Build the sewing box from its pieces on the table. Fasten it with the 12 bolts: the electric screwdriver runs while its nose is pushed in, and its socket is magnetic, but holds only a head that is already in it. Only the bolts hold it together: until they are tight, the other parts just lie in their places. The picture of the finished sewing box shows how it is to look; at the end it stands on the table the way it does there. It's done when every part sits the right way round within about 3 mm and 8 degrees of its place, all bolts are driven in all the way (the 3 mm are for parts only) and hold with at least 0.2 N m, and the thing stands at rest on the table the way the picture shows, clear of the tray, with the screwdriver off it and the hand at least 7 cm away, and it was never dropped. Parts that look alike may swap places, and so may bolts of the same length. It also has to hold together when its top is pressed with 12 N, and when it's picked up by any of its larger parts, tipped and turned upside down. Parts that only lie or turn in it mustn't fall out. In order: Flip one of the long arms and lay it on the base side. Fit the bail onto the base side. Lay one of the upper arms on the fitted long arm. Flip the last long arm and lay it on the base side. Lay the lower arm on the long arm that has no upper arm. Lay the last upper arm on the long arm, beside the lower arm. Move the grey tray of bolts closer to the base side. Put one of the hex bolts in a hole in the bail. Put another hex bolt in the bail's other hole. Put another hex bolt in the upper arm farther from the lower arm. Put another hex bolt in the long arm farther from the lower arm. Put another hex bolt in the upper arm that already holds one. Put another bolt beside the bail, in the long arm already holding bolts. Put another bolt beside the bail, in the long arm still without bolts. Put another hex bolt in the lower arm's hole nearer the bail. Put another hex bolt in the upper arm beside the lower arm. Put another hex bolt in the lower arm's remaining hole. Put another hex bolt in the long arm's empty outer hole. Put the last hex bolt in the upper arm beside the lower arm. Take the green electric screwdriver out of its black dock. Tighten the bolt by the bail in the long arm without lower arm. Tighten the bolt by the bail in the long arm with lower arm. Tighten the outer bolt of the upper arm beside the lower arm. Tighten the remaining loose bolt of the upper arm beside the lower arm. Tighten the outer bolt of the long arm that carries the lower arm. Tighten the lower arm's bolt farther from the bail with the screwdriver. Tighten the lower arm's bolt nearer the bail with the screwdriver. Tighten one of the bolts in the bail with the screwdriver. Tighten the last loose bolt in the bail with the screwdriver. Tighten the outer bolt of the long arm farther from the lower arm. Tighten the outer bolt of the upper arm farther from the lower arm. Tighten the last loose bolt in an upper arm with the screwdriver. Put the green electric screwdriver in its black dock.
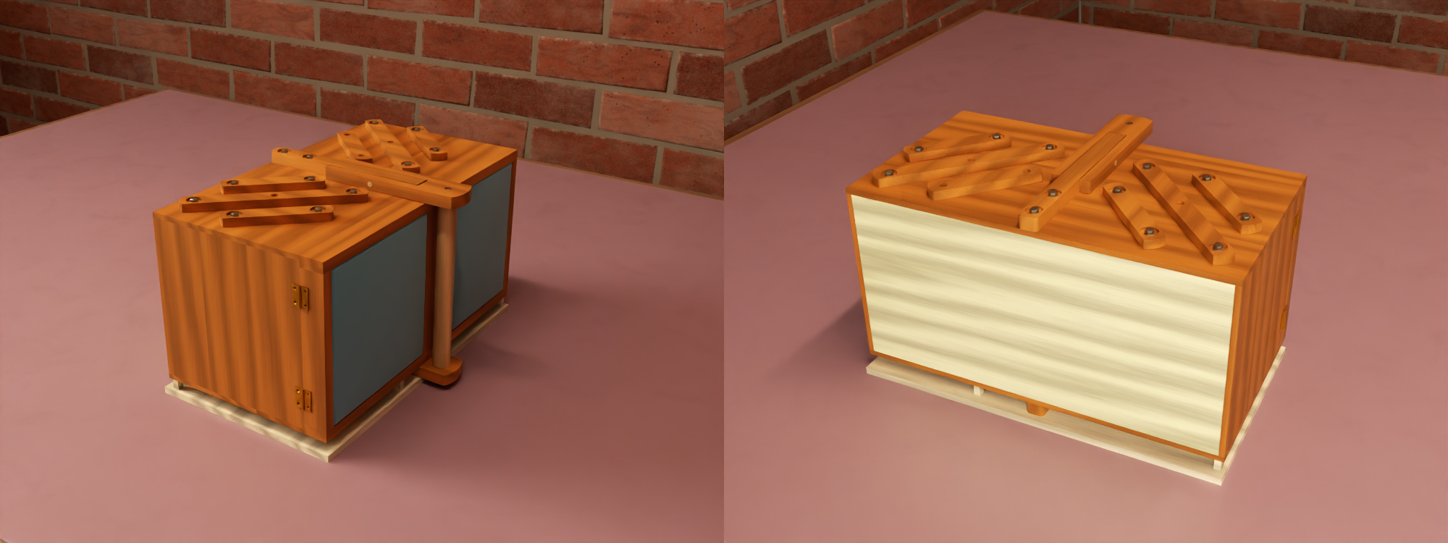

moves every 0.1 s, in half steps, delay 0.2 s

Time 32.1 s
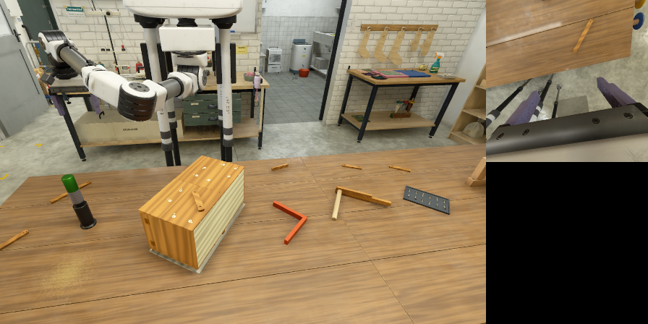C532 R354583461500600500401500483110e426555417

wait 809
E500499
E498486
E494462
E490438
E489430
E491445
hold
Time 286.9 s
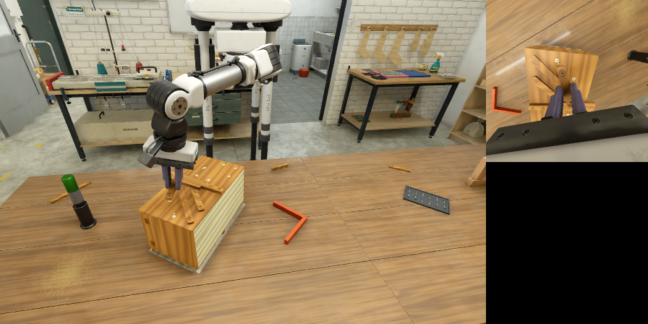C532 R456600373493600505401493493015e513534443

R493532495493462491500
R496516497497480495500
hold
hold
hold
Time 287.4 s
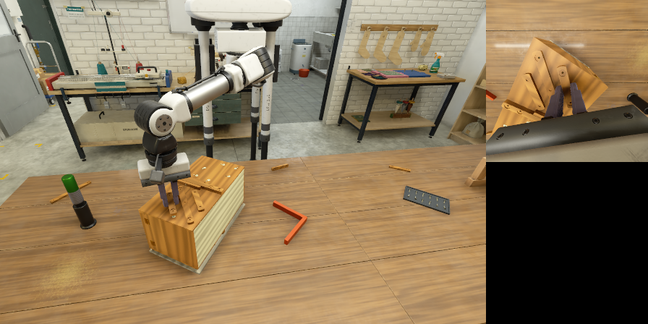C532 R454608371500600499408500462015e509535442

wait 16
R500502500
R498506500
R498508500
R500510500
R500508498
R500506498
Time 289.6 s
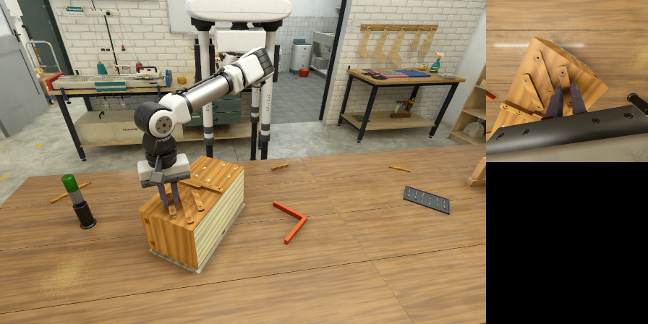C532 R454609371500600500408500462015e509536441

R500506500
R500506500500498500500
R500506500
R500504500500500500514
R500502500500500500507
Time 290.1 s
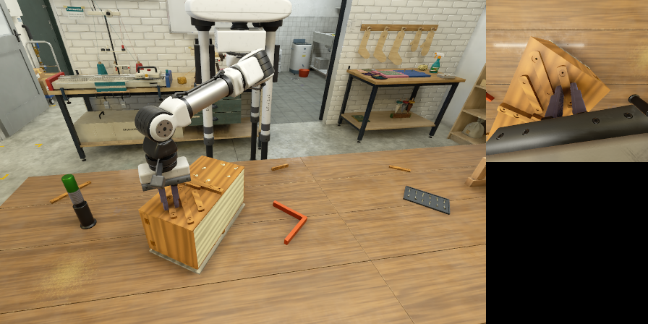C532 R454611371500600500408500461015e509537441

hold
R500502500
hold
hold
hold
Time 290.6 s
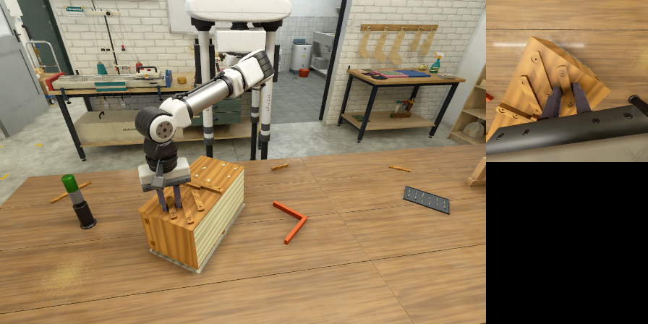C532 R454611371500600500408500461022e509538441

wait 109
R500496500
R500488500
R493478505
R479476515500502500500
R461474528500508500500
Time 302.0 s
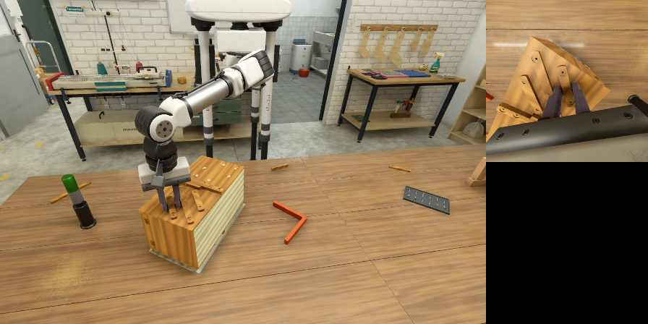C532 R454609371500600500408500461022e509536441

R442472544498518502500e497490504
R431474554493534503500
R426484561489552504500e512504500
R423490563485570504512
R424496559481584503500
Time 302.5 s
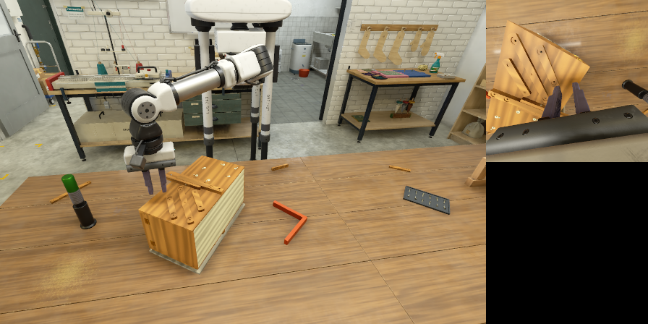C532 R440602382499600496402498480022e509534442

R424502557480592501500
R424508557476594498500e490498498
R422512558474592496500
R420510560473592492500
R420512560471592489500e471522491
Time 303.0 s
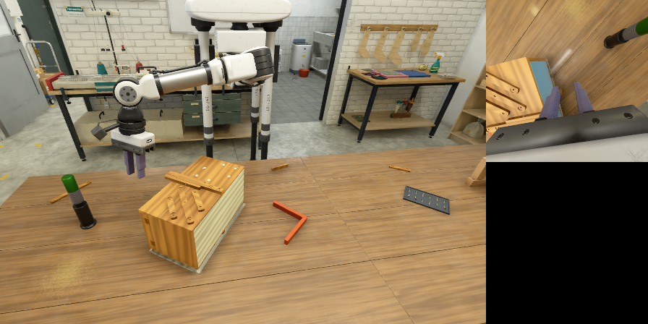C532 R420603397489598481418502557034e508534442

R420514558468590487500
R420516556466588483500
R418518556465588480500e441496499
R416522556463586478500
R419524554459584475500e430492507
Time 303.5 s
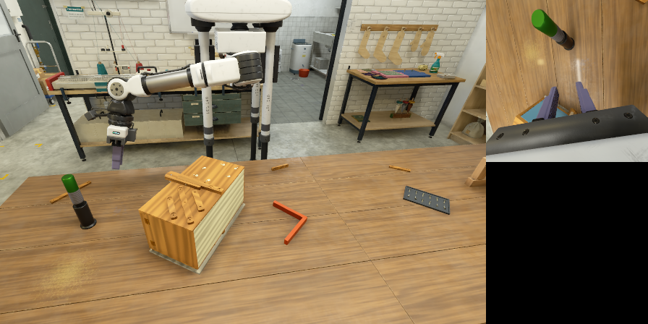C532 R398606413480592467489531594034e497537441

R419526552460584471500
R419530552458582469500e416494517
R419534552457580467500
R422538555453578464500
R426544555453574462500e416530519
